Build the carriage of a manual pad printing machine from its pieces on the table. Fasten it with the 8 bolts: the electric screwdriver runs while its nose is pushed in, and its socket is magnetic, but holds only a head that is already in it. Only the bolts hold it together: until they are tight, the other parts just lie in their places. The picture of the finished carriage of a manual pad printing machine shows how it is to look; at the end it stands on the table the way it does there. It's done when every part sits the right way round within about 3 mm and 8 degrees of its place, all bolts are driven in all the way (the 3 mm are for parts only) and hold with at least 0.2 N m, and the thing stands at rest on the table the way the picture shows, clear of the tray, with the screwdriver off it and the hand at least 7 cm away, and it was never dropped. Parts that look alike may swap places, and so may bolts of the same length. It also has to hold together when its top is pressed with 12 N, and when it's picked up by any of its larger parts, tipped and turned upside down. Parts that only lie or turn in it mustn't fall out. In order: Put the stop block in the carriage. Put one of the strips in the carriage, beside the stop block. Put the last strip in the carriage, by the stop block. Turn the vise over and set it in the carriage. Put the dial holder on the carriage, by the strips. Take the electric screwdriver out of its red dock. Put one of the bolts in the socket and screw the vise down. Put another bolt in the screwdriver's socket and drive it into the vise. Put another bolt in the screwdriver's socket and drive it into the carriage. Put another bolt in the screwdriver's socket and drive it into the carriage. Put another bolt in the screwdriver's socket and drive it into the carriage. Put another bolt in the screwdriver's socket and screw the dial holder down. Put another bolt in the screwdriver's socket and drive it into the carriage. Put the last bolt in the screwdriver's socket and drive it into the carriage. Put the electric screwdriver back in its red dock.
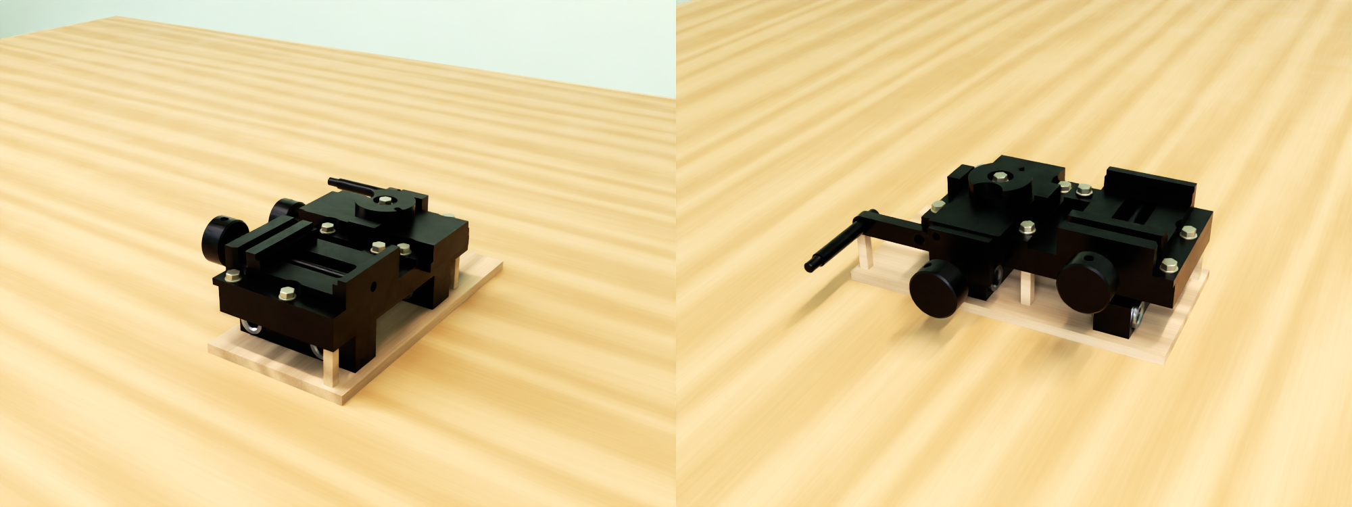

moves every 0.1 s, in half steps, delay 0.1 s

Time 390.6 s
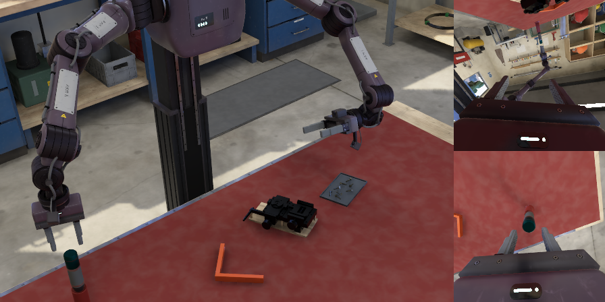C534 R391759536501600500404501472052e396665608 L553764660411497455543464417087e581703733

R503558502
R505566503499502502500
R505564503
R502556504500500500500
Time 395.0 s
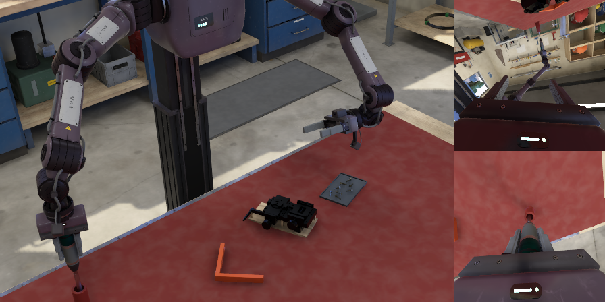C534 R391762536500600500404500472034e395666609 L553764660411497455543464417087e581703733

R501440506
R501462506
R502484504
hold
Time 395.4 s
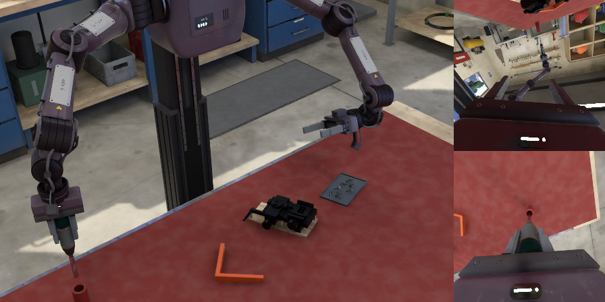C534 R391752536500600500404500472034e394662609 L553764660411497455543464417087e581703733

hold
hold
hold
hold
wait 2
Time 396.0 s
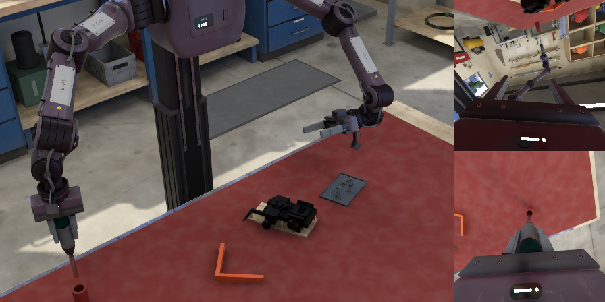C534 R391752536500600500404500472034e394662609 L553764660411497455543464417087e581703733

hold
B500502500
B500511500
B500524500
B500534500
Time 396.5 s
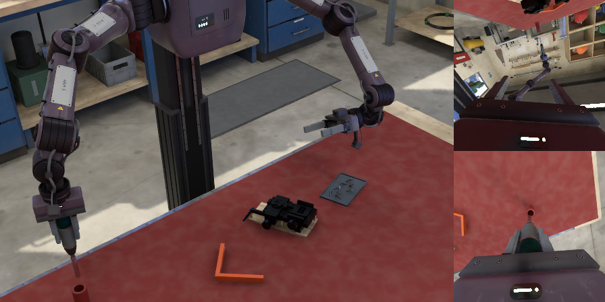C534 R393753537501600501404501472034e396662610 L554764661411497455543464417087e582703734

R511486513499500502500 B499534500
B499524500
hold
hold
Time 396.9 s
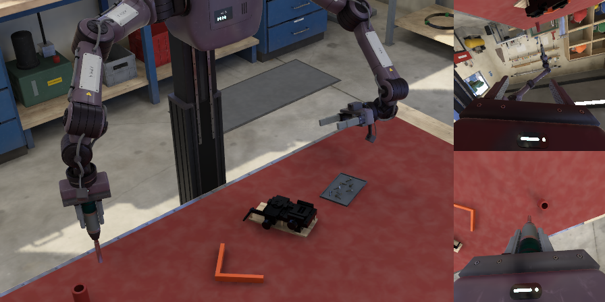C534 R406750547499600499404499472034e407663618 L568764671411496455544464418087e594703743

hold
hold
hold
R513486513
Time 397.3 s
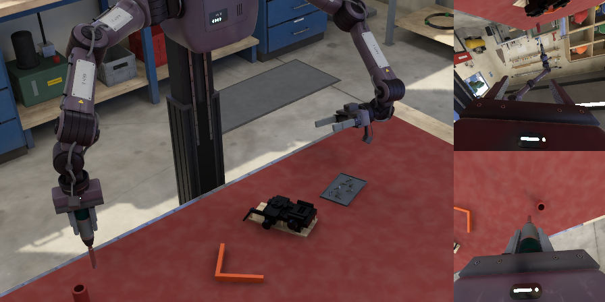C534 R402753545500600501404500473034e406663618 L563764668411497455543464417087e593703742

hold
hold
hold
hold
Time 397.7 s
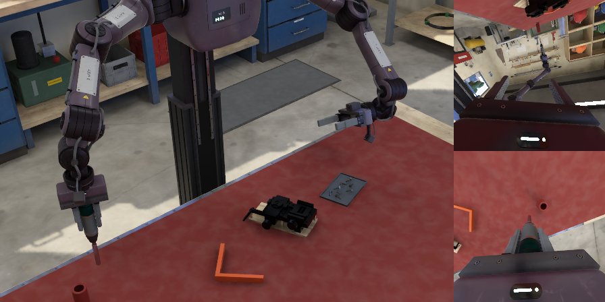C534 R404752546500600500404500472034e407663618 L565764669411497455543464417087e593703742

L498498503
L501498505
R505492508
hold
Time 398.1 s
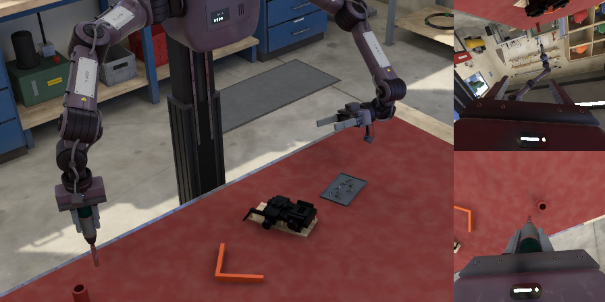C534 R403752545500600500404500472034e406662618 L565764669411497455543464417087e593703742

hold
hold
hold
hold
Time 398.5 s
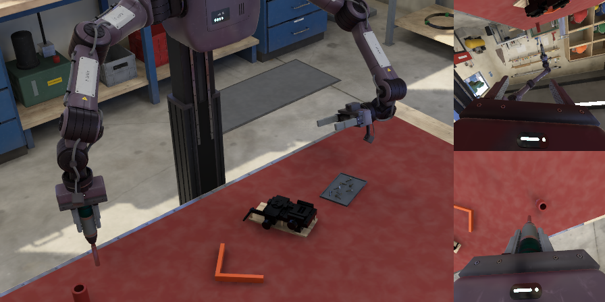C534 R403752545500600500404500472034e406663618 L565764669411497455543464417087e593703742

hold
hold
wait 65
L507504507502500497460
L523514512507500493460
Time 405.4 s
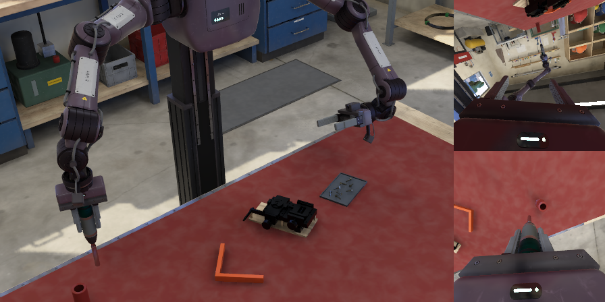C534 R403752545500600500404500472034e406663618 L565764669411497455543464417087e593703742

L529528511516500482460
L522544502529498468500
L515554495536498461460
L514552497539496456460
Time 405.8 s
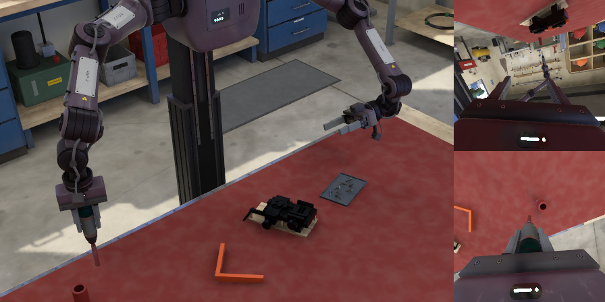C534 R404752545500600500404500472034e406663618 L570772670413520456538471412063e594702745

L515546495540494454460
L518544494540492454465
L516544493538490453500
L516542493536488452500
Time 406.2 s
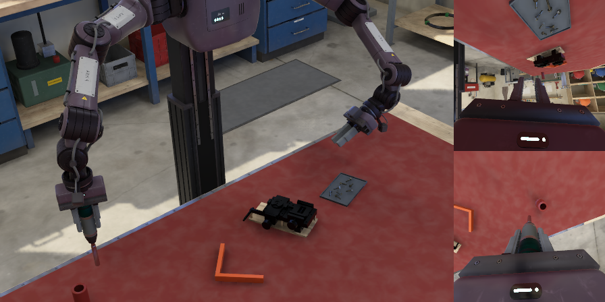C534 R403752546500600500404500472034e406663618 L573782668429560464535486407009e595702752

L516540493536486452500
L516538496535486451500
L515540498533486450500
L519540495532486452500
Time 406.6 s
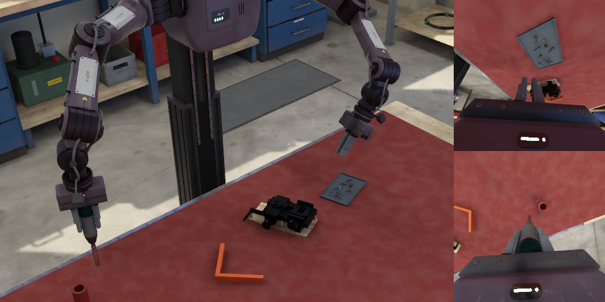C534 R403752545500600500404500472034e406663618 L576792665459589479542497409009e594702747

L519540495529486452500
L519540495526486453500
L517542499519488465500
L511540502510494480500
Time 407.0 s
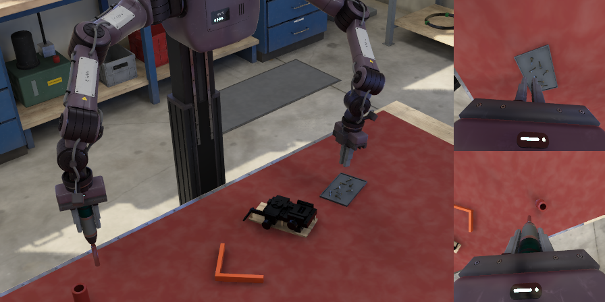C534 R403752545500600500404500472034e406663618 L580800664491599495550500414009e591704737

L506530506505498491500
L502514504
hold
hold
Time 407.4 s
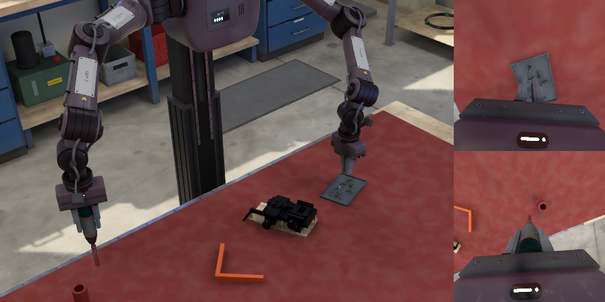C534 R403752545500600500404500472034e406662618 L581806663500600500553500415009e588706732

hold
hold
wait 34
L501502505
L504518509498498499500
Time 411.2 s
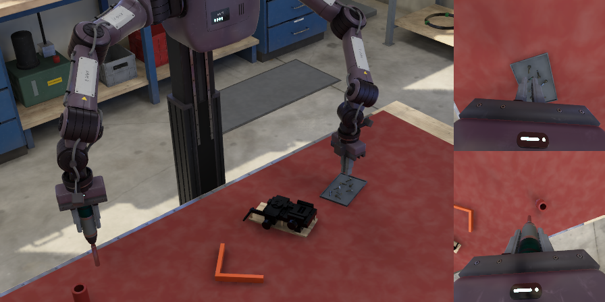C534 R403752545500600500404500472034e406662618 L581806663500600500553500415009e588706732

L509534512498494499500
L508538510500494500500
L506532506
L501524505
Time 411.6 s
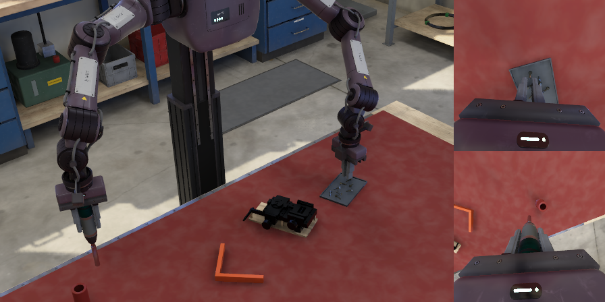C534 R403752545500600500404500472034e406662618 L583813665500600500556500417009e586709731

L501514503
L502506504
hold
hold
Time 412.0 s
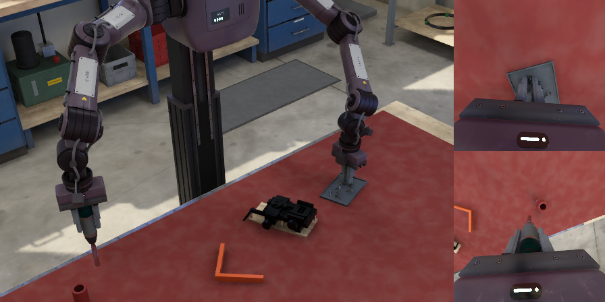C534 R403752545500600500404500472034e406662618 L583816665500600500556500417009e585710731

L501498503499498502491
hold
L501498503498500499500
hold
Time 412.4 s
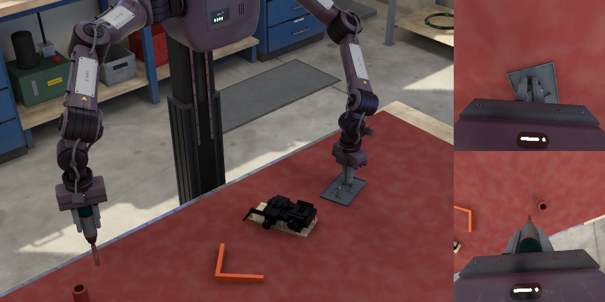C534 R403752545500600500404500472034e406662618 L583816665500600500556500417009e585710731

L500500504500500500500
hold
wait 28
R503494507 L499496502
R521496522500498500500 L498478499495508501500
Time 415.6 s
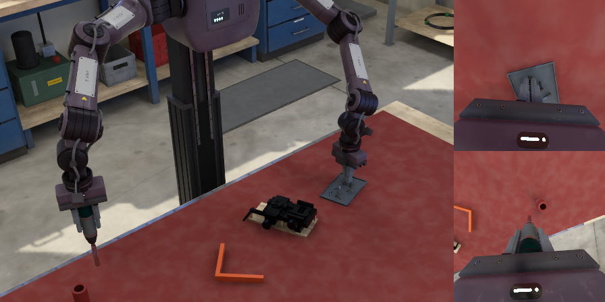C534 R403752545500600500404500472034e406662618 L583816665500600500556500417003e586710731

R548496541500494500500 L497454498489518503500e525476520
R564492556500492500500 L490446496479538504500
R576488563498490499500 L484448495469556505500
R583488567500488500500 L483454494461564502500
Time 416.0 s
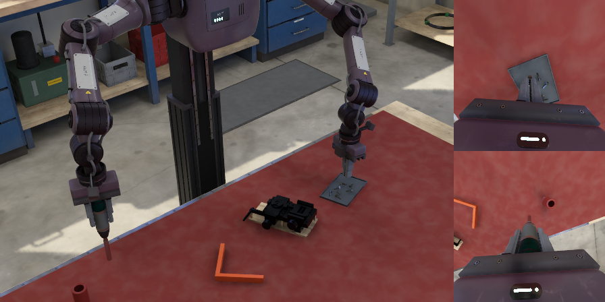C534 R412752552500600500405500469034e398661623 L582809664498600491542493410003e591705738

R586490567501486498500 L480458495456566499500
R584498566501486498500 L476462493455566493500
R577504566500486500500 L475464492453566488500
R577504566500484500500 L470468491452564482500
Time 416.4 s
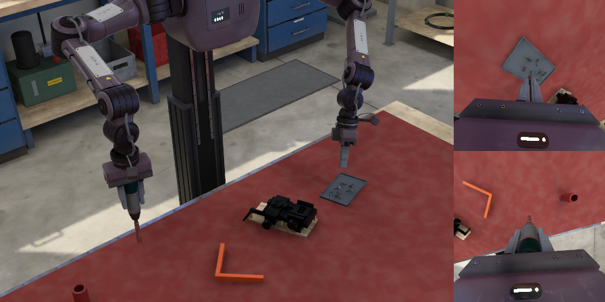C534 R433751568500600500409500458034e392662627 L577798662487591461488460409003e597697756

R581500566501482498500 L467472492450560479500
R582496564501482498500e524490484 L466478491447556475500
R583494560500482500500 L464484490445554471500
R583494556500482500500 L464488490444552466500
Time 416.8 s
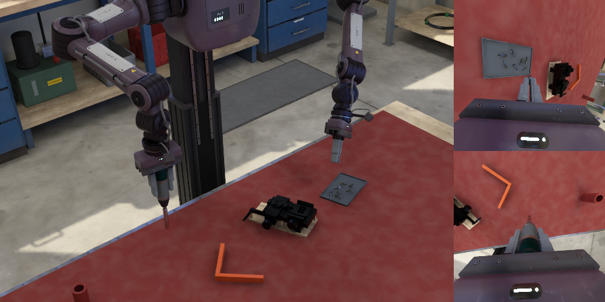C534 R450752582500600500416500446034e395660625 L569793660478574437444437446003e596696764

R582496555501482498500 L464492490444546461500
R580494556501482498500 L461492490443540458500
R577494559500480500500e552490473 L458494493442538457500
R576496560500480500500 L456496494441532455500e479542480
